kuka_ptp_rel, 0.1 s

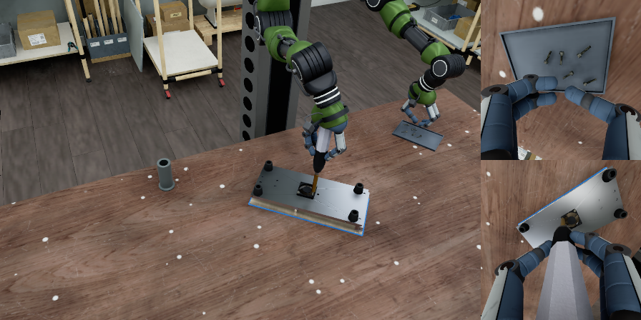R joints 25 9 100 22 -74 145, 548 -396 970, 1 -1 -100, -99 -17 -1, 19, tips 0 -16 145, 12 20 146, -12 18 146. L joints -9 12 67 8 -106 17, 496 146 788, 21 3 -98, -97 -12 -21, 9, tips 0 14 129, 12 -13 131, -12 -12 131. Torso joints 743. Base. Camera 1071 -1044 1683, -59 44 -68, 59 81 2

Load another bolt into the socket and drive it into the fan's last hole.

R: PTP_REL {A1 0.00, A2 -0.03, A3 -0.13, A4 0.02, A5 0.15, A6 -0.07}
R: GRIP(3.8)
